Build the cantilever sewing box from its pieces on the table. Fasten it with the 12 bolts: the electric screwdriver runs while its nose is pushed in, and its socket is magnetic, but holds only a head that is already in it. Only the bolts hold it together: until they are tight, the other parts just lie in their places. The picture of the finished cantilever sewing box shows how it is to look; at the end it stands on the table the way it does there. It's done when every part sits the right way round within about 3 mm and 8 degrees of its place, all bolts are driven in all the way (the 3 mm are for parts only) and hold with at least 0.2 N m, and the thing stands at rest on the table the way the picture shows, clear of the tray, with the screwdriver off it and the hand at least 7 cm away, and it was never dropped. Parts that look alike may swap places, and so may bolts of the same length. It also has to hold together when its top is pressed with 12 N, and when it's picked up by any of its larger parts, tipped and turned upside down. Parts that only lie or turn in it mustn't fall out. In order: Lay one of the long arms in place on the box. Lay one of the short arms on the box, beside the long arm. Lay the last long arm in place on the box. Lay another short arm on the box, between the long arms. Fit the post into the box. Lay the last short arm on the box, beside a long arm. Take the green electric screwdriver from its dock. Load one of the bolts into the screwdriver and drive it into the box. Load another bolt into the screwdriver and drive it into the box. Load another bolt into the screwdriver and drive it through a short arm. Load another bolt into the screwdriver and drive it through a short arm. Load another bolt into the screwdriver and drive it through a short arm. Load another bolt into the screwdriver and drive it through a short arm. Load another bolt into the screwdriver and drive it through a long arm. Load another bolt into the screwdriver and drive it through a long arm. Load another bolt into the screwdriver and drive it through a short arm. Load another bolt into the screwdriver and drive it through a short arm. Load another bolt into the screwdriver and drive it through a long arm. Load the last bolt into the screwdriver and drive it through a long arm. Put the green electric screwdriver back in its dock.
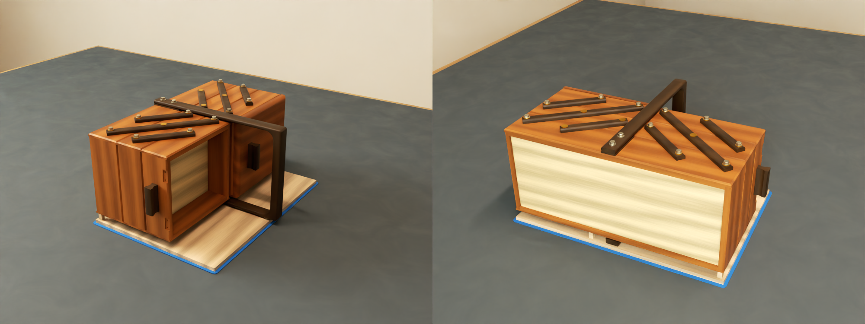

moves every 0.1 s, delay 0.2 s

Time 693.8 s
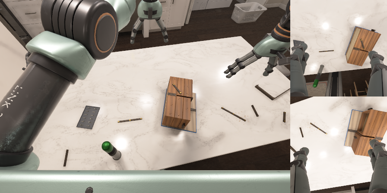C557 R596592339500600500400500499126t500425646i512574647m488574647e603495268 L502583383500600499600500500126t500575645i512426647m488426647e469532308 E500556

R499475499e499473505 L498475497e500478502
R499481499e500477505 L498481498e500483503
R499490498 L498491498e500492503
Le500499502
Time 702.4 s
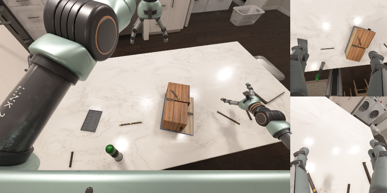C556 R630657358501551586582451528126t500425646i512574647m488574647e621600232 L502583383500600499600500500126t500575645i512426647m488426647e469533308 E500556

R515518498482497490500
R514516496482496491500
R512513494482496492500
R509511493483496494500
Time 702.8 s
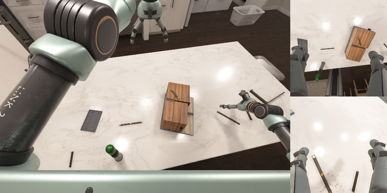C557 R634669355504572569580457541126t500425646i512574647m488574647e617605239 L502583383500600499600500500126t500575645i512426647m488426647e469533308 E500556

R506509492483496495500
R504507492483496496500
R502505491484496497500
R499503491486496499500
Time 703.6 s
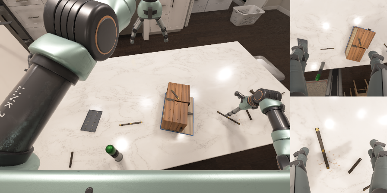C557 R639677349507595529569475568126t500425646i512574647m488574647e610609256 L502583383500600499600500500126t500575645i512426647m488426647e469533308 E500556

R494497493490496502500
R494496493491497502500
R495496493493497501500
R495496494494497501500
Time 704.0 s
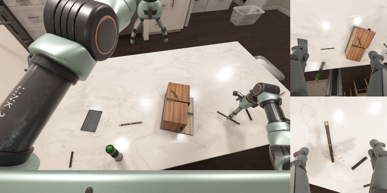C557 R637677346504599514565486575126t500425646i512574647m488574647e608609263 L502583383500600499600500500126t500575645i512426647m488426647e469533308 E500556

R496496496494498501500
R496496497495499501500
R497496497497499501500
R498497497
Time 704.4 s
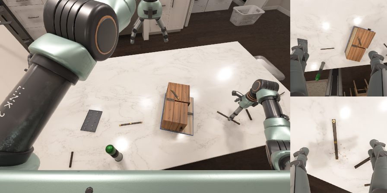C557 R635676343502600503561497579126t500425646i512574647m488574647e606608267 L502583383500600499600500500126t500575645i512426647m488426647e469533308 E500556

hold
hold
hold
hold
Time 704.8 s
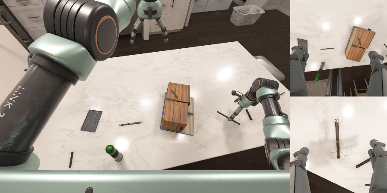C557 R635675342500600500561500579126t500425646i512574647m488574647e606608267 L502583383500600499600500500126t500575645i512426647m488426647e469533308 E500556

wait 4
R498502499499500500500t500508500i500492500m500492500
R498509498t500512500i500488500m500488500
R498516499t500511500i500489500m500489500
R497522499t500509499i500490499m500490499
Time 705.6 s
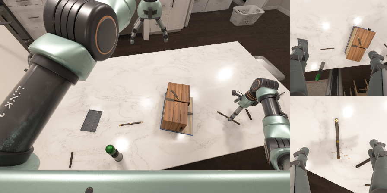C557 R635676342500600499561500579126t500427646i512572647m488572647e605608268 L502583383500600499600500500126t500575645i512426647m488426647e469533308 E500556

R497523499t500507500i500489500m500489500
R498522498t500506500i500489500m500489500
R499519498t500506500i500488500m500488500
R499514499t500507500i500489497m500489497
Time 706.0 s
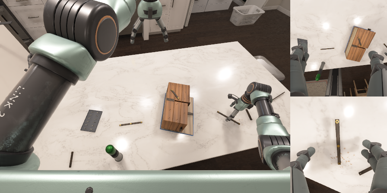C557 R634685342500600499561501579099t500441646i512557647m488557647e602609271 L502583383500600499600500500126t500575645i512426647m488426647e469533308 E500556

R499509498t500507499i500489492m500489492
R500502498500499499500t500508500i500487486m500487486
Rt500509497i500488487m500488487
R499498499t500509494i500489492m500489492
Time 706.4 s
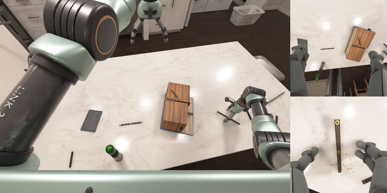C557 R634692342500600499561501579080t500447646i512544645m488544645e600609273 L502583383500600499600500500126t500575645i512426647m488426647e469533308 E500556

Rt500509490i500490496m500490496
Rt500512487i500491499m500491499
Rt500511489i500494499m500494499
Rt500509494i500495500m500495500
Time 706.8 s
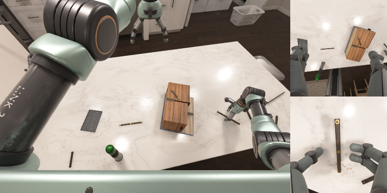C557 R634693342501600499560500580053t500458642i512529632m488529632e600609274 L502583383500600499600500500126t500575645i512426647m488426647e469533308 E500556

Rt500506498
Rt500505500
Rt500505500
Ri500499499m500499499
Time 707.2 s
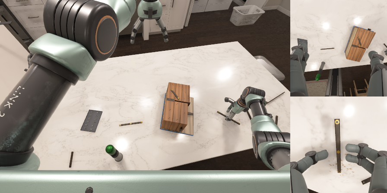C557 R634693342501600499560500580031t500472629i512520631m488520631e600609274 L502583383500600499600500500126t500575645i512426647m488426647e469533308 E500556

Rt500507498i500496498m500496498
Rt500510496i500493497m500493497
Rt500510495i500492497m500492497
Rt500498502i500503502m500503502
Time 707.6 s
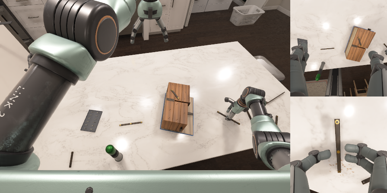C557 R634693342501600499560500580024t500478629i512519630m488519630e600609274 L502583383500600499600500500126t500575645i512426647m488426647e469533308 E500556

hold
hold
Rt500498501
Ri500501500m500501500
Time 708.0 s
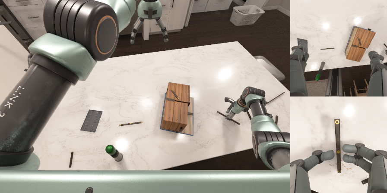C557 R634693342501600499560500580018t500482628i512517630m488517630e600609274 L502583383500600499600500500126t500575645i512426647m488426647e469533308 E500556

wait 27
Rt500502500i500498500m500498500
R499499499t500503499i500498499m500498499
R499500499t500506497i500495498m500495498
R500500499t500511495i500491496m500491496
R500501498t500515492i500487494m500487494
R500502498t500513494i500489495m500489495
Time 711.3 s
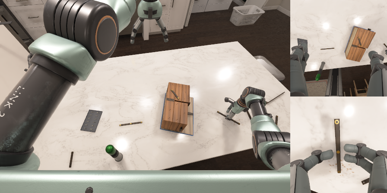C557 R634693342501600499560500580018t500483628i512517630m488517630e599609274 L502583383500600499600500500126t500575645i512426647m488426647e469533308 E500556

R499502498t500493505i500505504m500505504
R498503498t500489507
R498504498
R499503498
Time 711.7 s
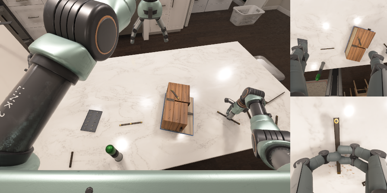C557 R635694342501600499560500580000t500495623i512507626m488507626e599609275 L502583383500600499600500500126t500575645i512426647m488426647e469533308 E500556

R500503498i500501500m500501500
R500503499
R499503499
R499502499
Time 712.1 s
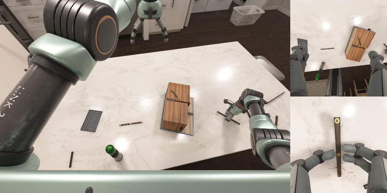C557 R635697342501600499560500580014t500484629i512515631m488515631e598609276 L502583383500600499600500500126t500575645i512426647m488426647e469533308 E500556

R499502499
R499501499
R499500499
R499500499
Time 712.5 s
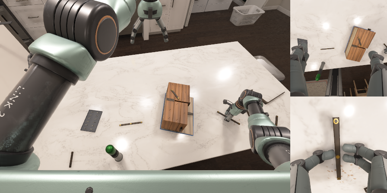C557 R635699342501600499560500580014t500484629i512515631m488515631e598608278 L502583383500600499600500500126t500575645i512426647m488426647e469533308 E500556

R498501498
R499498498
hold
hold
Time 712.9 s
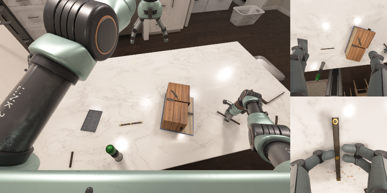C557 R635699342501600499560500580013t500484629i512515630m488515630e598607279 L502583383500600499600500500126t500575645i512426647m488426647e469533308 E500556

hold
R498498498
Ri500501501
hold
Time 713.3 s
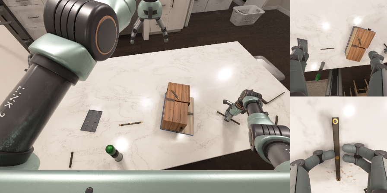C557 R635699342501600499560500580013t500484629i512515630m488515630e597607279 L502583383500600499600500500126t500575645i512426647m488426647e469533308 E500556

hold
Rt500502499i500499499m500498499
R499499498t500503499i500498499
hold
R499499499
Rt500501500i500499500m500499500
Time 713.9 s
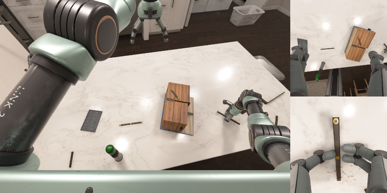C557 R635699342501600499560500580011t500486628i512514630m488513630e597608279 L502583383500600499600500500126t500575645i512426647m488426647e469533308 E500556

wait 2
Rt500501500i500499500
Rm500499500
hold
Rt500501500
hold
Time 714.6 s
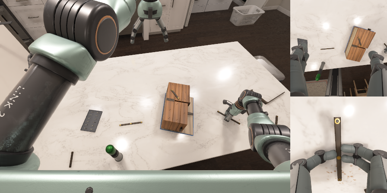C557 R635699342501600499560500580007t500488628i512512629m488512629e597607279 L502583383500600499600500500126t500575645i512426647m488426647e469533308 E500556

Ri500499501
hold
Rt500501500m500499500
Ri500499500
hold
Rt500501500
Ri500499500
Rm500499500
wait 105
Ri500499501
hold
Rt500502499
R498499498i500499500m500498500
hold
hold
